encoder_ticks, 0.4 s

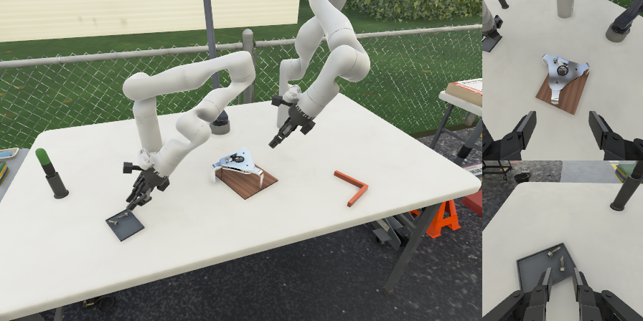R joints 63 77 77 111 -40 45 -65, 475 -401 63, 3 -71 -71, -100 -4 0, 31. L joints 9 41 -7 74 -24 84 -53, 488 85 214, -38 -39 -84, -71 70 0, 76. Camera 1204 -267 679, -78 24 -58, 30 95 0
2762,2921,2928,3313,1595,2564,1311,31,2154,2517,1973,2886,1773,3001,1441,76

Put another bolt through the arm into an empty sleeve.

2757,2922,2925,3312,1592,2559,1313,18,2154,2517,1973,2886,1773,3001,1441,76
